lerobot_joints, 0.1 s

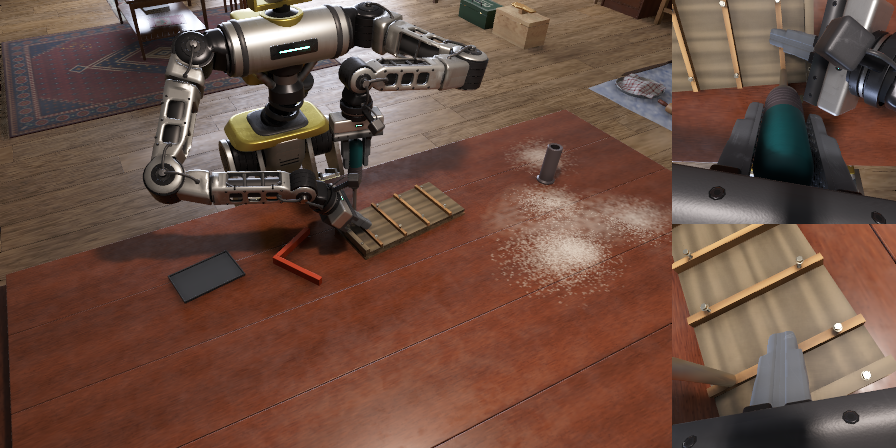R joints 50 31 -81 104 65 -42 -16, 382 55 42, 10 71 -70, 99 -14 0, 0. L joints 84 25 -80 118 88 -99 81, 336 48 197, 0 0 -100, -18 -98 0, 34. Torso joints 392. Base. Camera 1241 -427 880, -69 32 -65, 43 90 -1
{"right_j1.pos": 49.7, "right_j2.pos": 31.1, "right_j3.pos": -80.7, "right_j4.pos": 104.3, "right_j5.pos": 65.2, "right_j6.pos": -41.7, "right_j7.pos": -16.0, "right_grip.pos": 0, "left_j1.pos": 83.8, "left_j2.pos": 25.4, "left_j3.pos": -79.8, "left_j4.pos": 118.0, "left_j5.pos": 88.3, "left_j6.pos": -99.5, "left_j7.pos": 81.3, "left_grip.pos": 31, "t1.pos": 392.3, "forward.pos": 0.0, "left.pos": 0.0, "turn_left.pos": 0.0}

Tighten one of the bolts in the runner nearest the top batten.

{"right_j1.pos": 49.6, "right_j2.pos": 30.9, "right_j3.pos": -81.0, "right_j4.pos": 103.8, "right_j5.pos": 65.1, "right_j6.pos": -42.0, "right_j7.pos": -16.1, "right_grip.pos": 0, "left_j1.pos": 83.2, "left_j2.pos": 25.6, "left_j3.pos": -80.2, "left_j4.pos": 117.9, "left_j5.pos": 87.8, "left_j6.pos": -99.0, "left_j7.pos": 81.0, "left_grip.pos": 0, "t1.pos": 391.7, "forward.pos": -0.2, "left.pos": 0.0, "turn_left.pos": 0.0}
